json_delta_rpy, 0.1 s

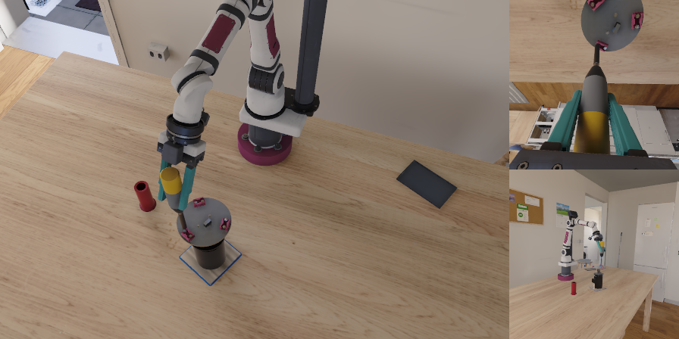R 459 -36 353, 49 -6 -87, 11 99 -1, 37. Camera 844 283 1118, -54 -20 -82, -34 94 -1

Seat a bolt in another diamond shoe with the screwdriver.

{"arm": {"position": {"x": 0.9, "y": 0.5, "z": -0.1}, "grip": 0.34}}
